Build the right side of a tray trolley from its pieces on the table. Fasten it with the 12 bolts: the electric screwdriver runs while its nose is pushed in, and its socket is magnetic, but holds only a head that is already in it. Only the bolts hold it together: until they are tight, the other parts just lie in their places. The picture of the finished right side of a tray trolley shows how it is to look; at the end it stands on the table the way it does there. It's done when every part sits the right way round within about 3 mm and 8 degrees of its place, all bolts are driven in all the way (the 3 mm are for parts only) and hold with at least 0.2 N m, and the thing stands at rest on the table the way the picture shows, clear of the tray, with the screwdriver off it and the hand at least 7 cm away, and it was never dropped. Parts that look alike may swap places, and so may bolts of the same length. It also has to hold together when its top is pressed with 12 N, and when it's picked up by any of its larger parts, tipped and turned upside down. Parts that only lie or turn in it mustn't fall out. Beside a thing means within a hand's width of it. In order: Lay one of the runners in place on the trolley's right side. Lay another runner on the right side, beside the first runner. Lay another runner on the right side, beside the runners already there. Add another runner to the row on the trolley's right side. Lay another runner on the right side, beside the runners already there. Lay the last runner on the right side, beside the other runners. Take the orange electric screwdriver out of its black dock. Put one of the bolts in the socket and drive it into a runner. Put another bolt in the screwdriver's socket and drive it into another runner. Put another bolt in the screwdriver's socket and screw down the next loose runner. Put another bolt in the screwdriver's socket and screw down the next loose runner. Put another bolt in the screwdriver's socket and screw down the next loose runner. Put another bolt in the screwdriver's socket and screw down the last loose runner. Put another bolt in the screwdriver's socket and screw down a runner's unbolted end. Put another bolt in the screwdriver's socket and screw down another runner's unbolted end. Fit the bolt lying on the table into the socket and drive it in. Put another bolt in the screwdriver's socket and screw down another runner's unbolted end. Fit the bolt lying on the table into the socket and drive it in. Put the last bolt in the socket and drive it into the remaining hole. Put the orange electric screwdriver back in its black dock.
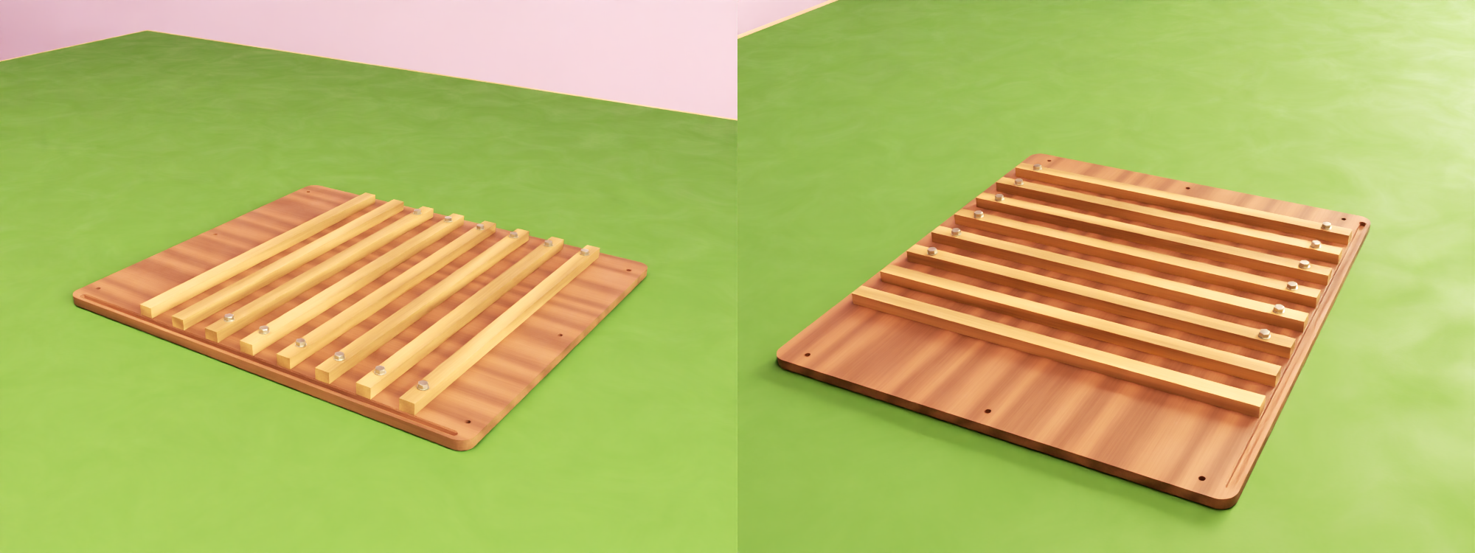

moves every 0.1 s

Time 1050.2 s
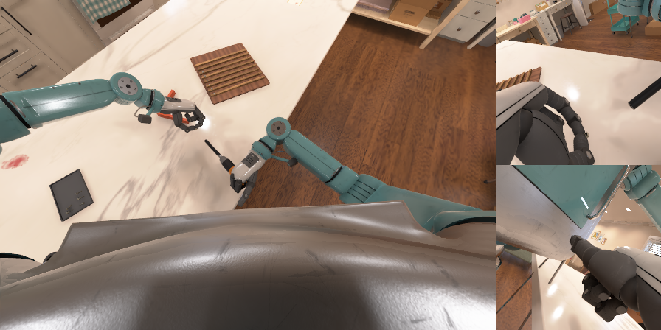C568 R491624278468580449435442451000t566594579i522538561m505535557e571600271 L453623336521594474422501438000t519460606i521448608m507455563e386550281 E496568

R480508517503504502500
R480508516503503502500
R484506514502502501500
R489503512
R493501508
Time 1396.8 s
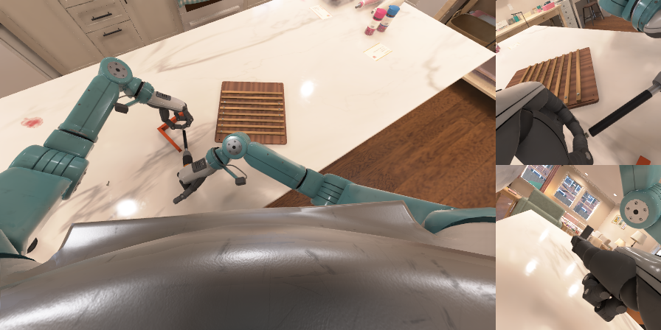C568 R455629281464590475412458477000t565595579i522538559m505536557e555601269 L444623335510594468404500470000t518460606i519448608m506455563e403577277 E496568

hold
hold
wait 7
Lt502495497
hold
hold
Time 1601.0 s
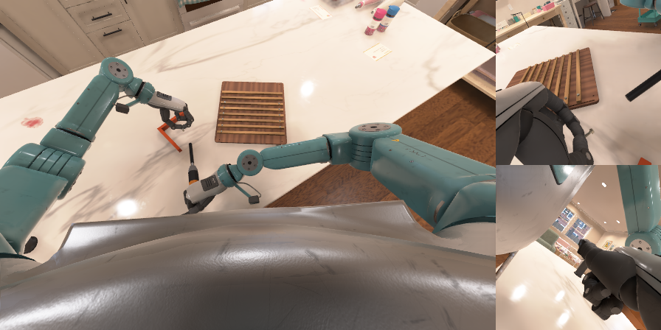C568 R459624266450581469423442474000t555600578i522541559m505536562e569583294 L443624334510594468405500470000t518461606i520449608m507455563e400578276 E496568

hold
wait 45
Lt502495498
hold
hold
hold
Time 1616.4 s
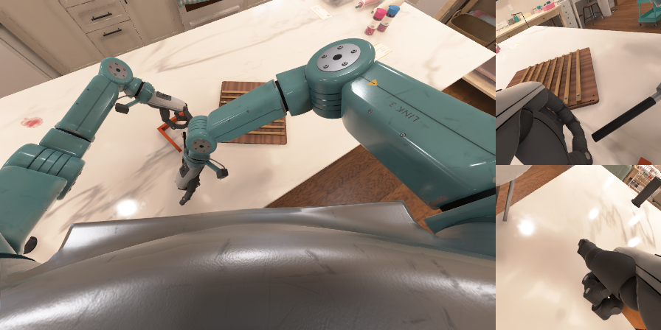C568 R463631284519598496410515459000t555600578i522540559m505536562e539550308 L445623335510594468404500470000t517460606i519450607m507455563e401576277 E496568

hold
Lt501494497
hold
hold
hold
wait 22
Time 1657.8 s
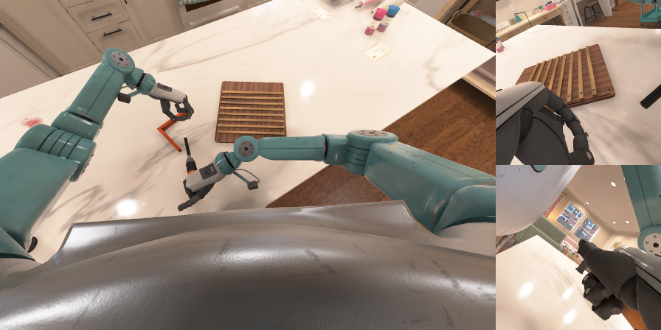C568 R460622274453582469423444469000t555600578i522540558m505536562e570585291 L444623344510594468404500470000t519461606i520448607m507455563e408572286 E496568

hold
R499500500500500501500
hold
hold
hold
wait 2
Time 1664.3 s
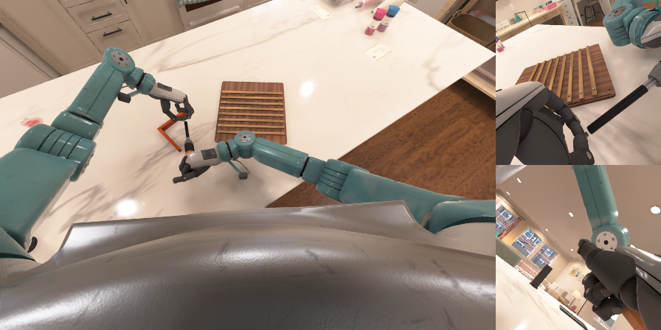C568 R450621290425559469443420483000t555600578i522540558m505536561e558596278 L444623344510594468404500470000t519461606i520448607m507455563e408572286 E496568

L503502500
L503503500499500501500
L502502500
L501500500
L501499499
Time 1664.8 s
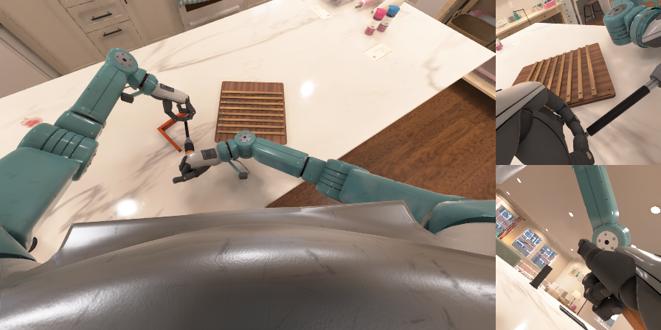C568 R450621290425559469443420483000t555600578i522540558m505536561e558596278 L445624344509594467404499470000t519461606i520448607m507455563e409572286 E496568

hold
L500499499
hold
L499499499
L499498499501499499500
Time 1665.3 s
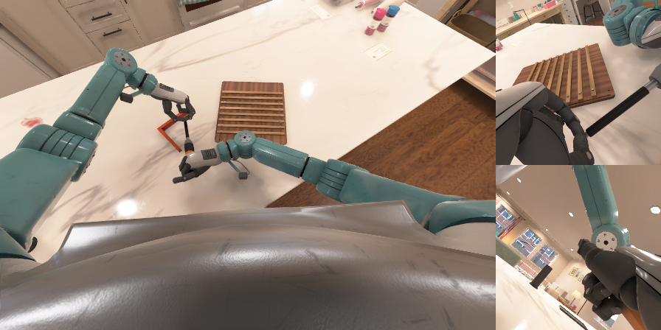C568 R450621290425559470443420483000t555600578i522540558m505536561e558596278 L445623343510594467405499470000t519461606i520448607m507455563e409573286 E496568

Rm500503494 L499499499501499498500
L500501499501500498500
L502502499
L503501500499500501500
L502501500499501503500
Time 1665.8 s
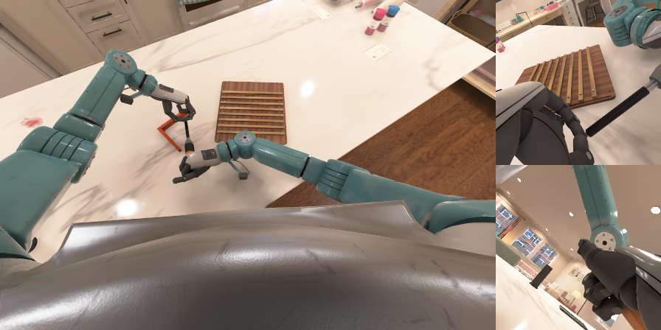C568 R450621290425559470443420482000t555600578i522540558m505535560e558596278 L445624343511594468405500470000t518461606i520448607m507455563e409573285 E496568

L502502499499501504500
L502502499498501505500
L501500499498501505500
L500498500500500501500
L499498499503499493500
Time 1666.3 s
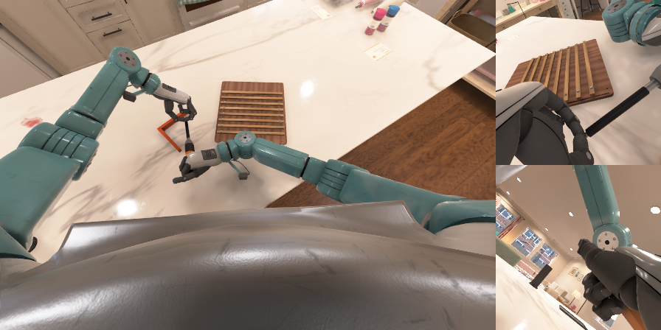C568 R450621290425559470443420483000t555600578i522540558m505535560e558596278 L445624343505594466404494471000t518461606i520448607m507455563e410572286 E496568

L498499499504498490500
hold
hold
L500499499500500499500
L500500499
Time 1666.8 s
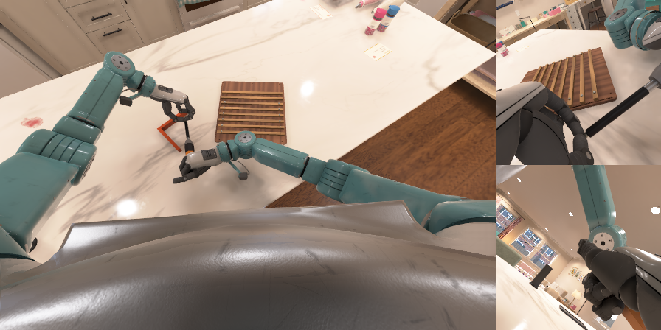C568 R450621290425559470443420482000t555600578i522540558m505535560e558596278 L445624343514594469405504469000t518461606i520448607m507455563e408574284 E496568

hold
hold
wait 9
L500500500
L499500501
L499500502
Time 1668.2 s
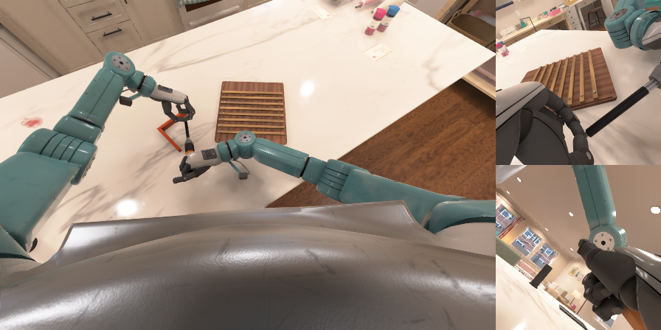C568 R450621290425559470443420483000t555600578i522540558m505535560e558596278 L445624344515594469405505469000t518461606i520448607m507455563e408574284 E496568

L499500503
L499501502
hold
hold
hold
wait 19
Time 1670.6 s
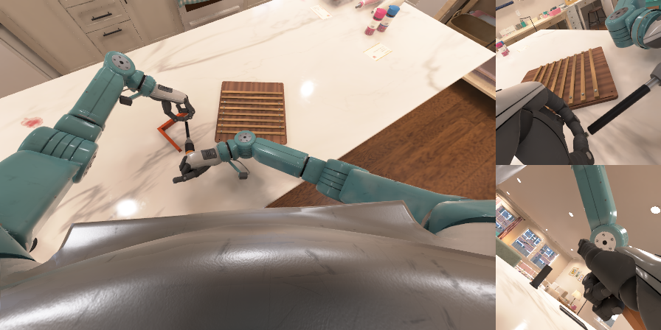C568 R450621290425559469443420483000t555600578i522540558m505535560e558596278 L445624344514594469405505469000t519461606i520448607m507455563e409573285 E496568

L502501500499500502500
L502501499498501504500
L502500499499501503500
L501499499
hold
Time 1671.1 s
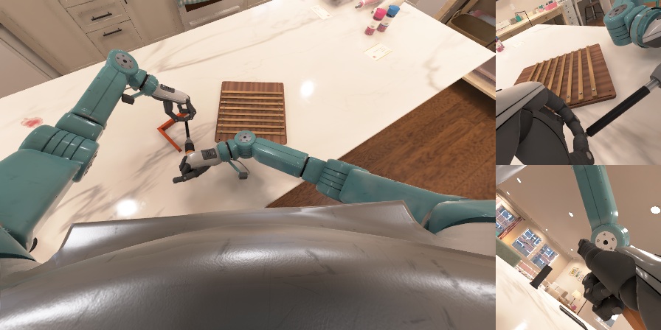C568 R450621290425559469443420483000t555600578i522540558m505535560e558596278 L445624344511594468405500470000t519461606i520448607m507455563e409573285 E496568

L500500499
L501501499
L502501499e498498500
L502501499499500501500
L501501500499500502500
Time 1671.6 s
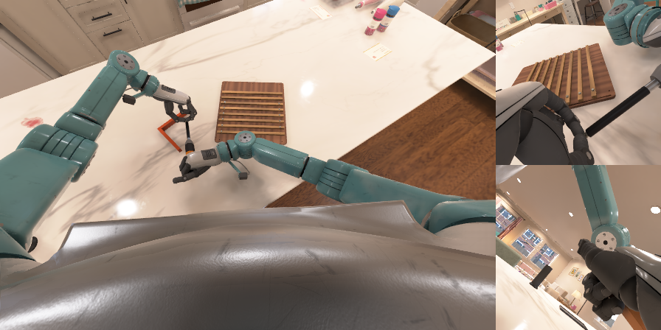C568 R450621290425559470443420483000t555600578i522540558m505535560e558596278 L446625343510594467405499470000t519461606i520448607m507455563e409573286 E496568

L500500500499501502500
L499498500
L499497499501500499500
L499498499501499497500
L498498499501499496500
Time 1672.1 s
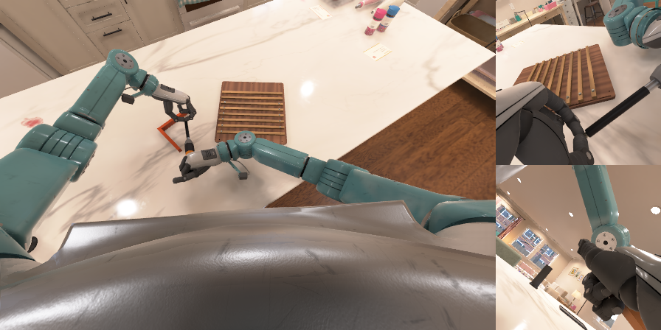C568 R450621290425559470443420482000t555600578i522540558m505535560e558596278 L446624343511594468405501470000t518461606i520448607m507455563e409573286 E496568

L498498499502499496500
L499500499502499496500
L500501499501499497500
L502501499498501504500i500505497
L503501500496502510500
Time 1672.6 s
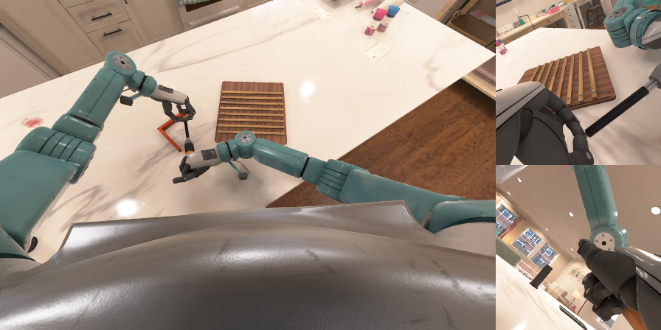C568 R450621290425559470443420482000t555600578i522540558m505535560e558596278 L446624343511594468405501470000t518461606i519448607m507455563e408573285 E496568

L503501500497502508500
Li501504497
L500500499500500501500
hold
hold
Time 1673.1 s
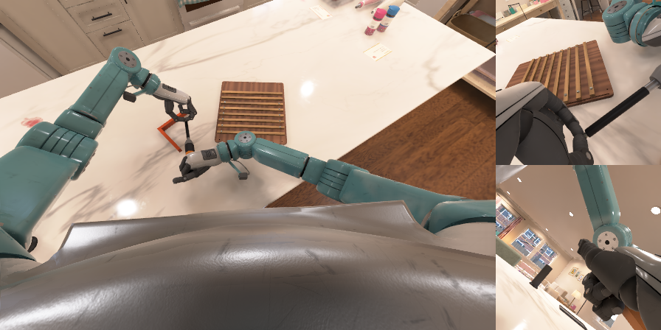C568 R450621290425559470443420482000t555600578i522540558m505535560e558596278 L446624343506594466404495471000t518461605i519448607m507455563e409572286 E496568

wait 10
L500500500
L500501502
L500501503
L499500503
hold
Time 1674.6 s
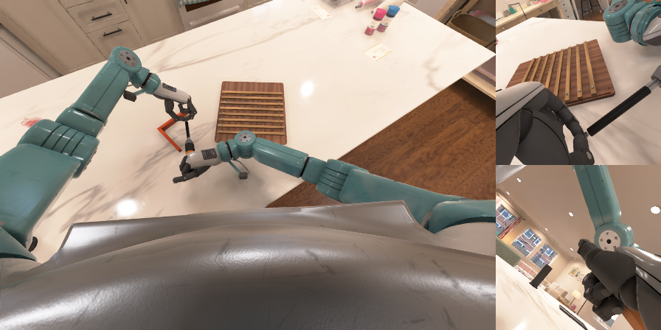C568 R450621290425559470443420483000t555600578i522540558m505535560e558596278 L445624344506594466404495471000t519461606i519448607m507455563e410571287 E496568

hold
L500500500
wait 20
L500500500501500499500
L500500499502501497500
L500500498502501496500
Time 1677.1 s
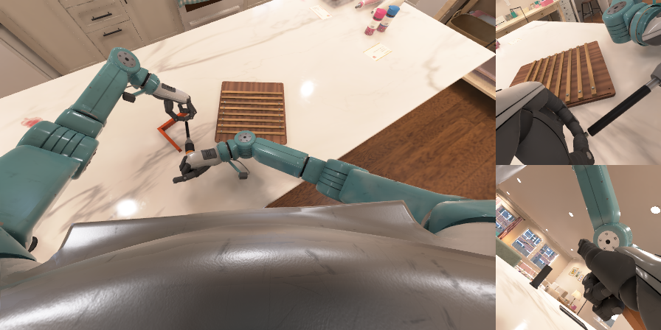C568 R450621290425559469443420483000t555600578i522540558m505535560e557596278 L445624344507594467404497471000t519461606i519448607m507455563e410572287 E496568

L500500498
hold
L501499499
hold
L500499499
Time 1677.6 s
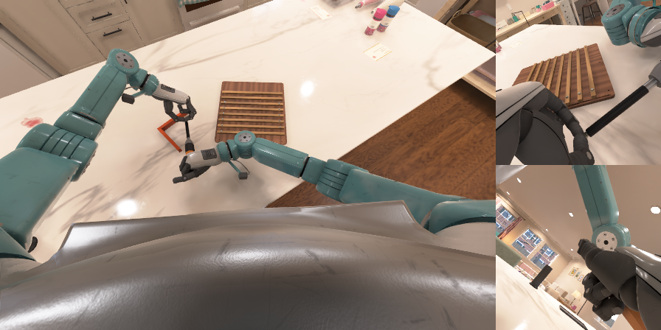C568 R450621290425559470443420483000t555600578i522540558m505535560e558596278 L445624344509594468404500472000t519461606i519448607m507455563e409572286 E496568

L499499499500500499500
L499498499500500498500
L499499499500500498500
L500501499501500498500
L501502499t500496498
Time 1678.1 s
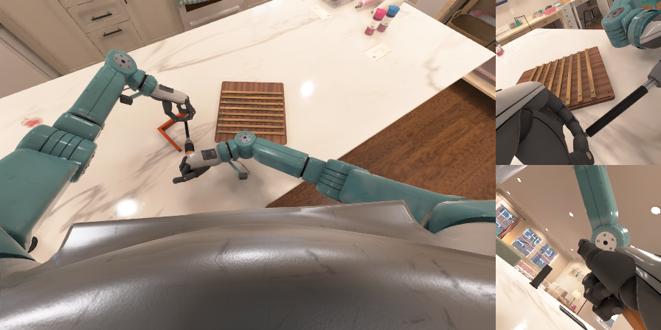C568 R450621290425559470443420482000t555600578i522540558m505535560e558596278 L445624343512594469404503472000t519461606i519448607m507455563e409573285 E496568

L502502499499500502500
L502502500498500504500i501505497
L502502500499501504500
L502501500499501504500
L501499500499501505500
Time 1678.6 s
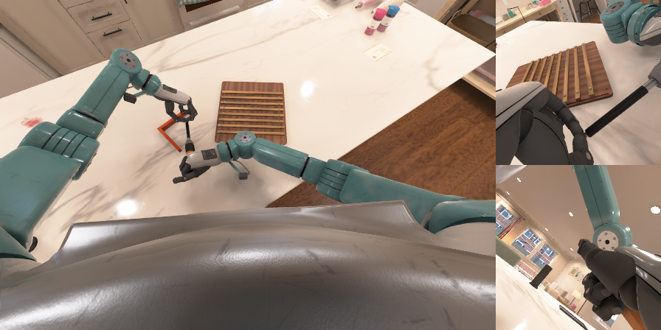C568 R450621290425559470443420483000t555600578i522540558m505535560e558596278 L446625343506594466404496473000t518461606i519448607m507455563e410572286 E496568

L500499499500500501500
L499499499502499493500
L498499499503498490500
hold
L500500499501499498500
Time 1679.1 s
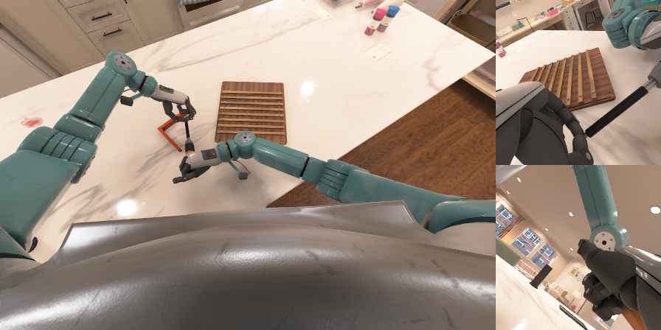C568 R450621290425559470443420483000t555600578i522540558m505535560e558596278 L446624343513594469404504471000t518461606i519448607m507455563e409573285 E496568

L500500499
hold
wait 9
L500500500
L500500501
L499501502
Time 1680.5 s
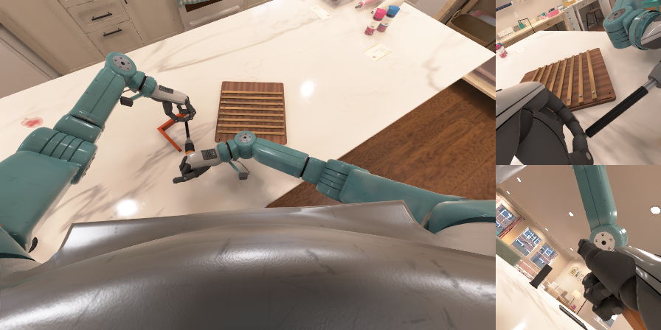C568 R450621290425559470443420483000t555600578i522540558m505535560e558596278 L446624343514594469405505471000t518461606i519448607m507455563e408574285 E496568

L499501503
hold
hold
hold
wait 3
Lt502496498
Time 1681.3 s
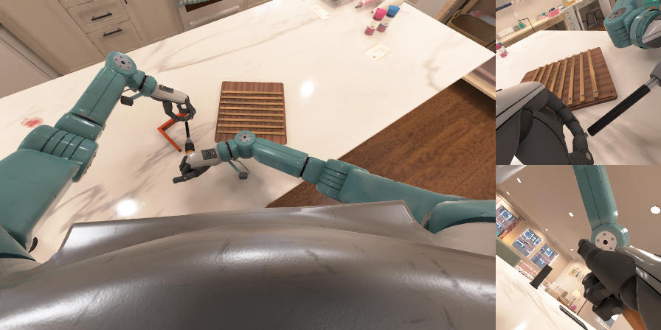C568 R450621290425559469443420483000t555600578i522540558m505535560e557596278 L445625344514594469405505471000t518461606i519448607m507455563e409573285 E496568

hold
hold
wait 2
Lt500496498
hold
hold
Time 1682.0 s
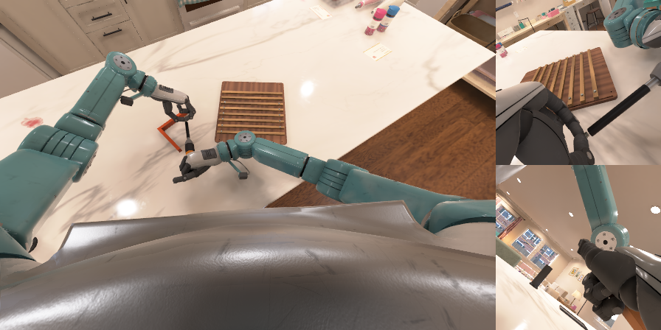C568 R450621290425559469443420483000t555600578i522540558m505535560e557596278 L445625344514594469405505471000t519461606i519448607m507455563e409573285 E496568

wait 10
L501500500499500502500
L501501499497499504500
L501501498497499503500
L501500498
hold
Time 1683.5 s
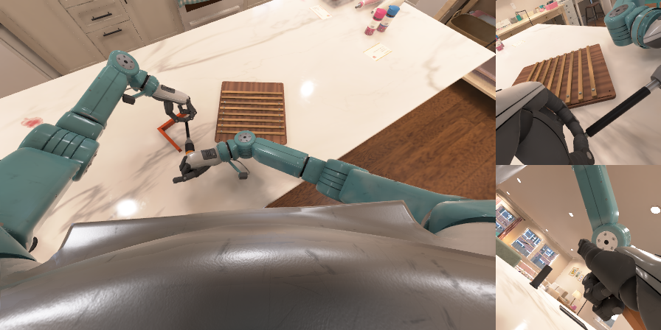C568 R450621290425559469443420483000t555600578i522540558m505535560e557596278 L446625344511594467405500470000t519461606i519448607m507455563e409573286 E496568

L501500499
L501500499
L501501499
L501501499500500501500
L502502499499500502500
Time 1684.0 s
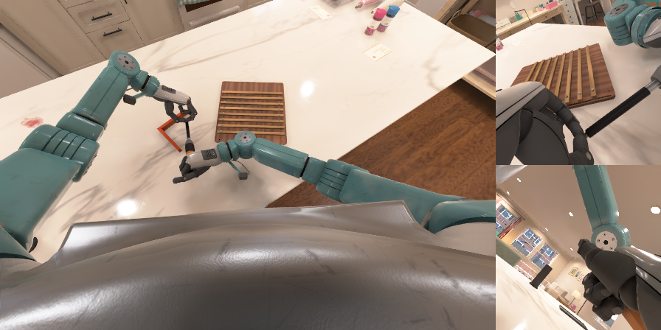C568 R450621290425559470443420483000t555600578i522540558m505535560e558596278 L446625343510594466405499470000t518461606i519448607m507455563e409573286 E496568

L501501499499501502500
L500499499499501502500
L499498499500500501500
L498498499501499498500
L498498499502499496500
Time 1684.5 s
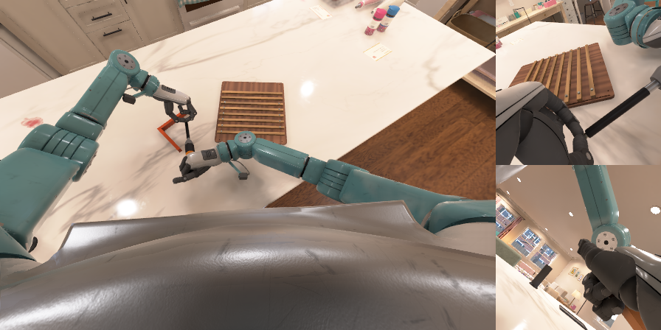C568 R450621290425559470443420483000t555600578i522540558m505535560e558596278 L446625343509594466405499470000t518461606i519448607m507455563e409573286 E496568

L498498499502499496500
L499499499501499496500
L500500499501499496500
L501501499500500501500
L502501499497502508500
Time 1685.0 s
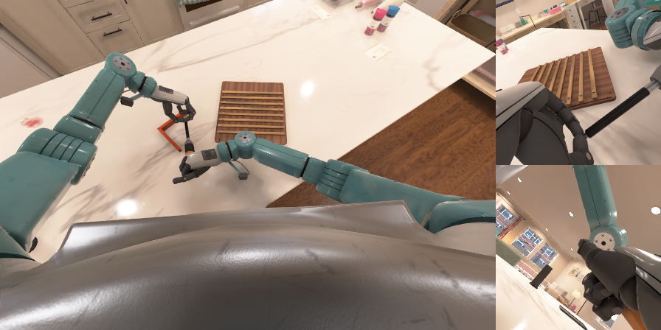C568 R450621290425559470443420482000t555600578i522540558m505535560e558596278 L446624343514594468405504468000t518461606i519448607m507455563e408574284 E496568

L503501500497502509500
L502501500498501505500
L500500499
hold
hold
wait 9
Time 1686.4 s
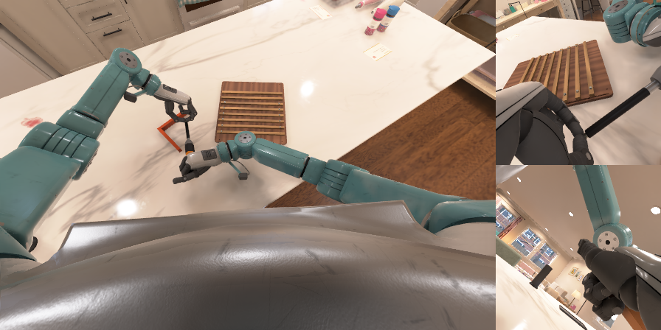C568 R450621290425559470443420482000t555600578i522540558m505535560e558596278 L446625343506593465405495470000t518461606i519448607m507455563e410572286 E496568

L500500501
L500501502
L499501502
L499500502
hold
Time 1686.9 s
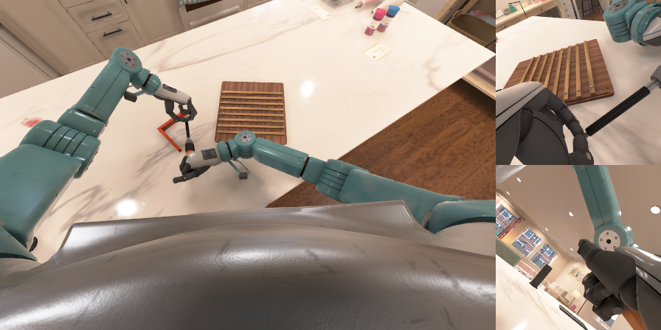C568 R450621290425559470443420483000t555600578i522540558m505535560e558596278 L445625344506593465405495470000t518461606i519448607m507455563e411572287 E496568

L500500501
hold
L500500500
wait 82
Lt502496498
hold
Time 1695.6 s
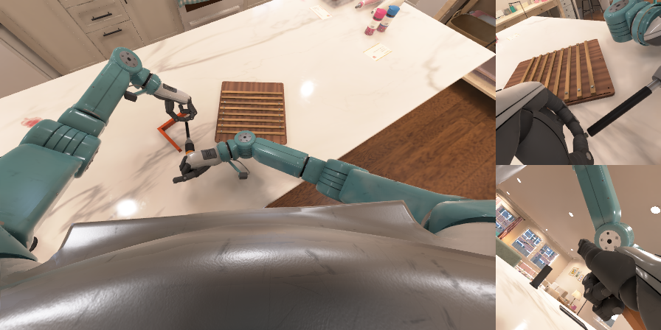C568 R450621290425559469443420483000t555600578i522540558m505535560e557596278 L445625344506593465405495470000t518461606i519448607m507455563e411572287 E496568

hold
hold
hold
Lt500496498
hold
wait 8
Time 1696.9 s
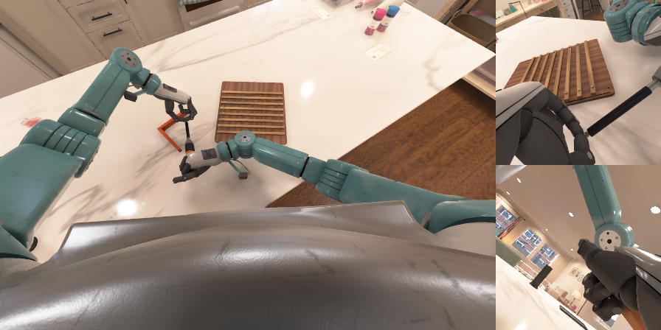C568 R450621290425559469443420483000t555600578i522540558m505535560e557596278 L445625344506593465405495470000t519461606i519448607m507455563e411572287 E496568

L500501500499499498500
L501501499499499497500
L501501499499499498500
L500500498
hold
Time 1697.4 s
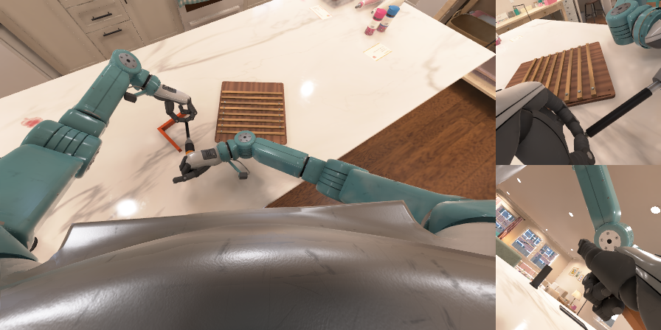C568 R450621290425559469443420483000t555600578i522540558m505535560e558596278 L446625343509593464405497469000t519461606i519448607m507455563e411572287 E496568

L500500499
L500500499
L500499499
L499499499501500499500
L499499500501500498500
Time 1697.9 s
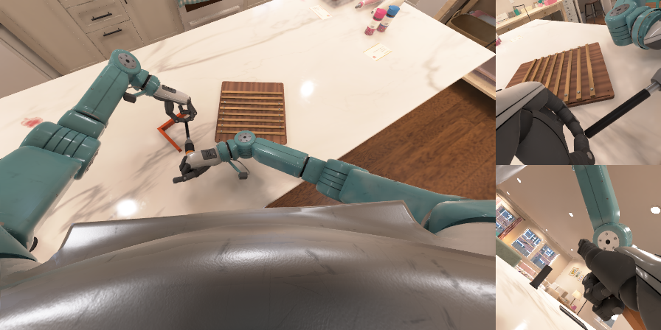C568 R450621290425559469443420483000t555600578i522540558m505535560e558596278 L446625343509593464405498469000t519461606i519448607m507455563e410572286 E496568

L500500500501499498500t500495498
L501500500500499498500
L501501500500500500500
L502502500499501503500
L502502500499501504500
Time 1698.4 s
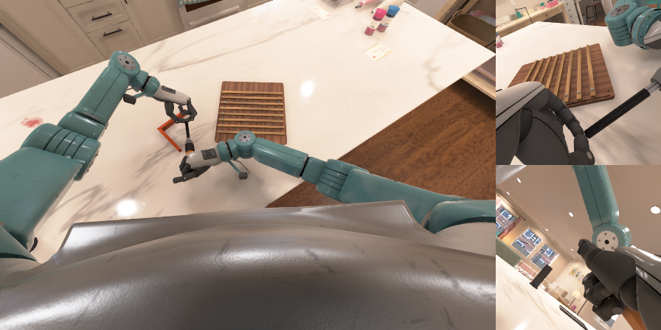C568 R450621290425559470443420483000t555600578i522540558m505535560e558596278 L446625343511593464405499469000t519461606i519448607m507455563e410573286 E496568

L502502500499501504500
L501501500498501504500
L500499499498501504500
L499498499501499497500
L499499499504498490500t500496498
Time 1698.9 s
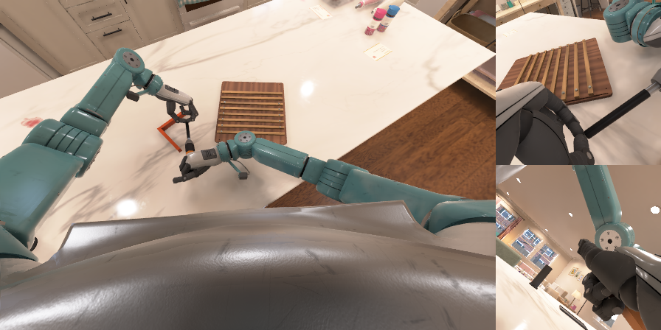C568 R450621290425559470443419483000t555600578i522540558m505535560e558596278 L446625343506593463405494470000t519461606i519448607m507455563e411572287 E496568

L499500499503498491500
hold
L500500500
hold
hold
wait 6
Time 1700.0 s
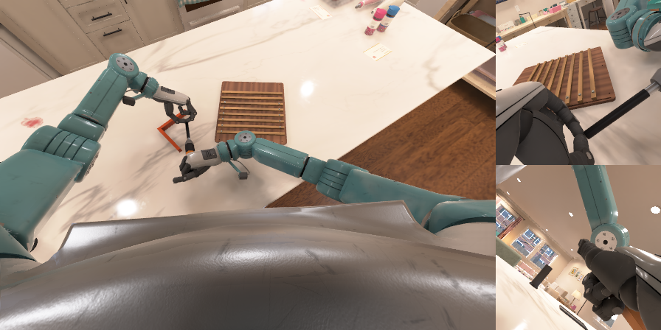C568 R450621290425559470443420483000t555600578i522540558m505535560e558596278 L446625343514593465405503468000t518461606i519448608m507455563e410574285 E496568

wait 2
Lt500496498i501504498
Lt500498499i500502499
Lt500501500i500499500
hold
Lt500502500i500498500
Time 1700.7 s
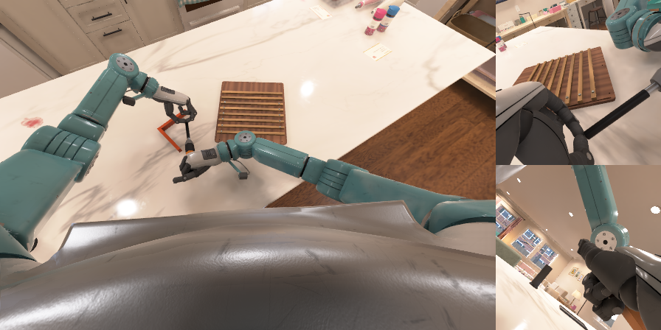C568 R450621290425559470443420483000t555600578i522540558m505535560e558596278 L446625343514593465405503468000t518462606i519447608m507455563e410574285 E496568

Lt500503500i499497500
Lt500505501i499495500
Lt500504500
Lt500502500i500496500m500501505
Lm500502507
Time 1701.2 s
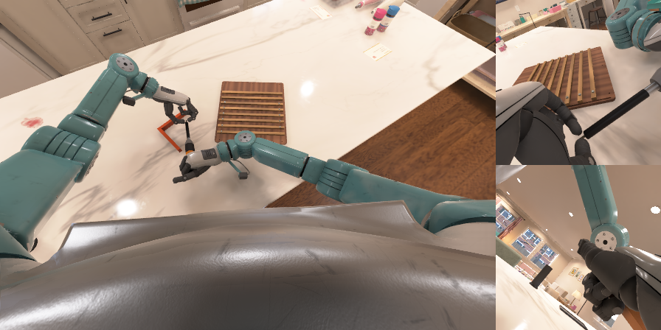C568 R450621290425559469443420483000t555600578i522540558m505535560e557596278 L446625343514593465405503468002t518466606i519442608m507456565e410574285 E496568

Li500498500m500501508
Lm499500506
Lm499500505
hold
Lm500500502
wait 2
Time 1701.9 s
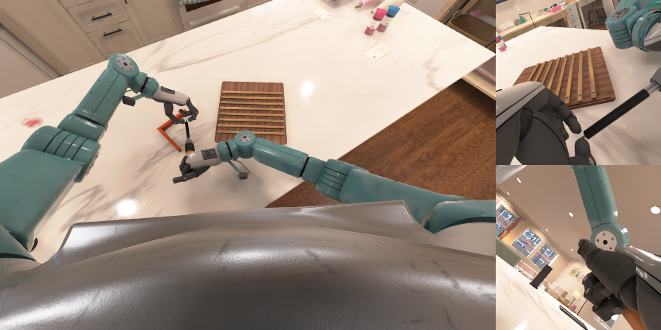C568 R450621290425559469443420483000t555600578i522540558m505535560e557596278 L446625343514593465405503468003t518466606i519440608m506457574e410574285 E496568

hold
hold
hold
hold
hold
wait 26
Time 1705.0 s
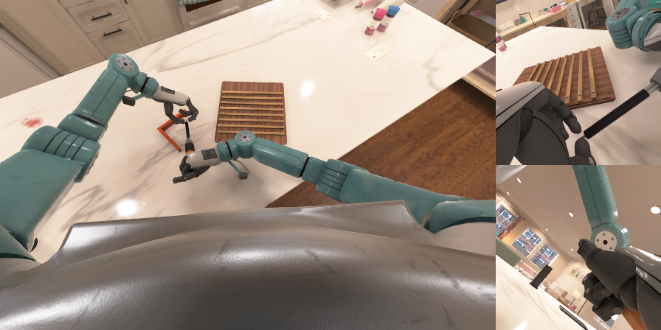C568 R450621290425559469443420483000t555600578i522540558m505535560e557596278 L446625343514593465405503468003t518466606i519440608m506457574e410574285 E496568

hold
hold
hold
hold
hold
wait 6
